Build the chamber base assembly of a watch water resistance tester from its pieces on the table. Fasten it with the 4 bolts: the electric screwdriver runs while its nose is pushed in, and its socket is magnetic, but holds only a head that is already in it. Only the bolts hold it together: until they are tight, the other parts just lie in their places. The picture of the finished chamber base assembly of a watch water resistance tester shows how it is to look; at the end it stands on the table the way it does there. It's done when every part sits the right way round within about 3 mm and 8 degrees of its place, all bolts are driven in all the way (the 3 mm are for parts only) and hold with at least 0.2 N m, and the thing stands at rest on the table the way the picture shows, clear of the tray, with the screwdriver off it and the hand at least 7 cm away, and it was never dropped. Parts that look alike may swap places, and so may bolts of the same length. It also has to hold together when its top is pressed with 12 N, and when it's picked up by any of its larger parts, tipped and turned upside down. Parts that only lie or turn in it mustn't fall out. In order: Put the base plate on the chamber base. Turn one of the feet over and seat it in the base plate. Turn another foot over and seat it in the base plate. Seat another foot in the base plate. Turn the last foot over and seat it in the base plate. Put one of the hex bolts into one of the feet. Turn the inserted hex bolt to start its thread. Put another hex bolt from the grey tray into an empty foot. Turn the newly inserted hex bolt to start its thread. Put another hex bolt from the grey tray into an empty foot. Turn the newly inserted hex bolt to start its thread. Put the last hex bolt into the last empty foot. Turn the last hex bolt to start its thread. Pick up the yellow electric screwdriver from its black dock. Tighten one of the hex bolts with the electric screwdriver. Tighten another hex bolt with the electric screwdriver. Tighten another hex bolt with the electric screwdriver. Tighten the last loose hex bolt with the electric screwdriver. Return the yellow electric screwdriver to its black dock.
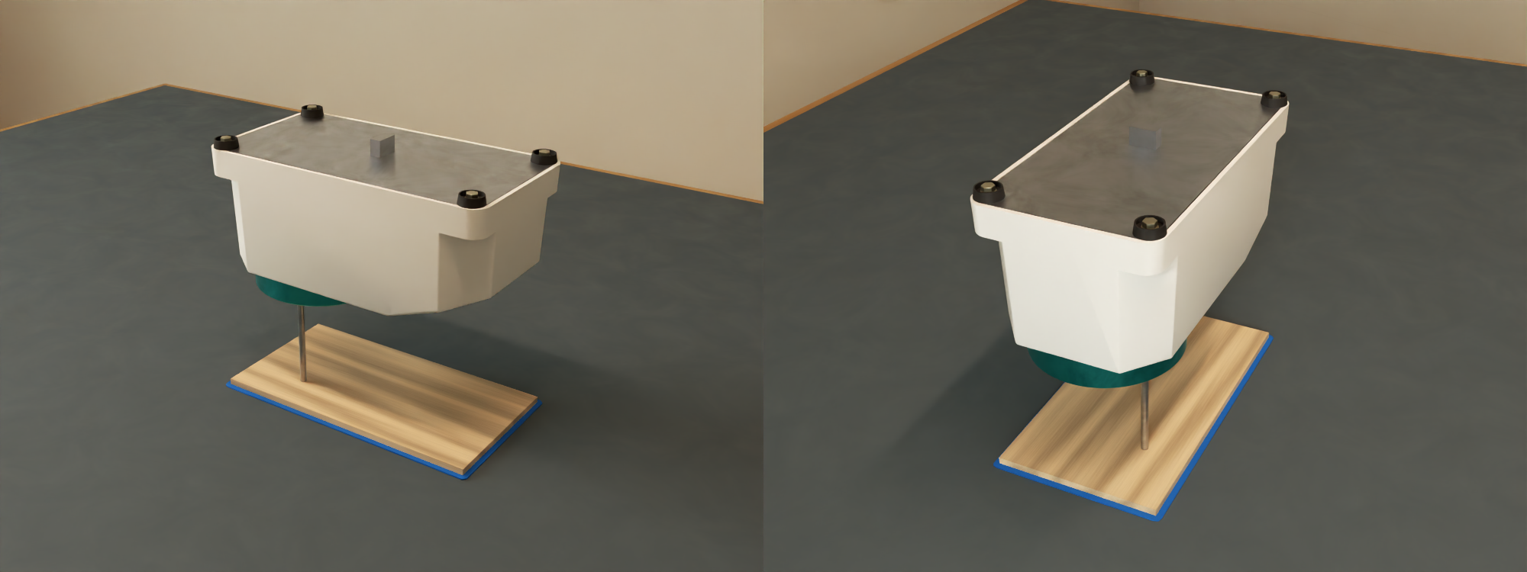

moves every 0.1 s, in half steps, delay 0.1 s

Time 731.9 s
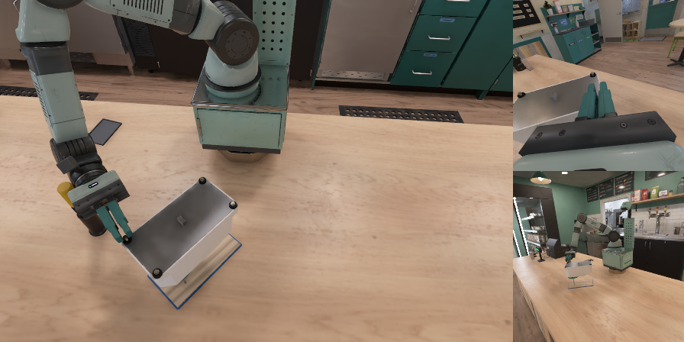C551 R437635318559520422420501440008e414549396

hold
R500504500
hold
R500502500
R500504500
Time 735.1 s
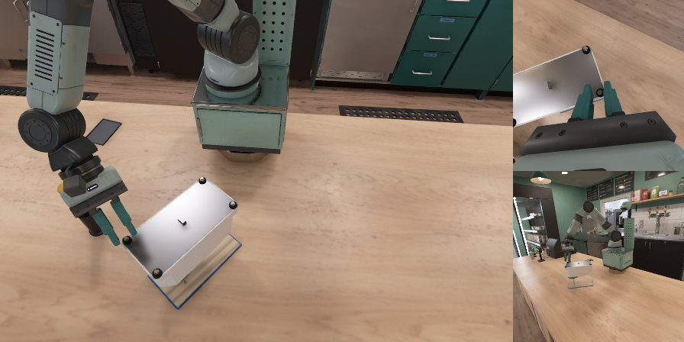C551 R437636318537580452420501439022e446525387

R498506504531500523500
R499504502531500523500
R499504502529500522500
R499506502528500524500
R499506502528500524500
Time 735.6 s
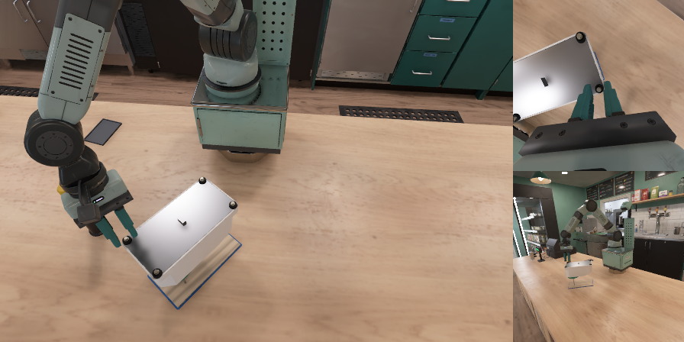C551 R436637319516597480420500439022e462524379

R500506500527500521500
R502506501523500516500
R502504501516496513500
R500502500509474509500
R500502500503450504500
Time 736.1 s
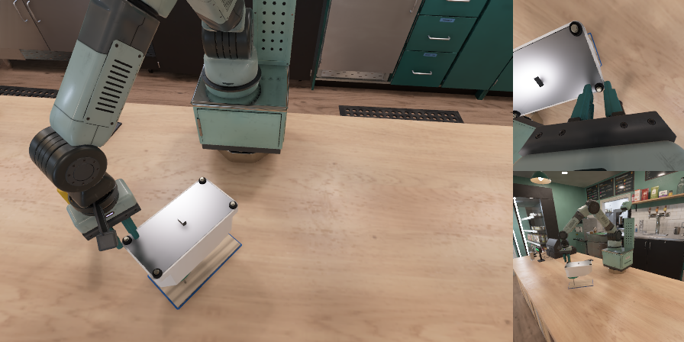C551 R436638319500600499422500437022e475529370

R500500500500424500500
R500498500500406500500
R498500499500400500500
R498500499500396500500
R498500499500396500500
